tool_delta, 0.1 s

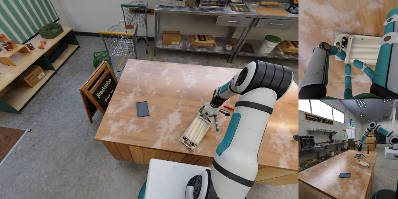R 421 831 497, 0 100 0, -100 0 -3, 28, tips 0 -22 133, 113 -36 129, 13 18 133, -13 18 132, -112 -36 130. Base. Camera 900, 0 78 62, 100 0 0

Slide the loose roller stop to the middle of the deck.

R491492498501500512499t500500500i500500500m500500500r500500500l499500499 B500500500
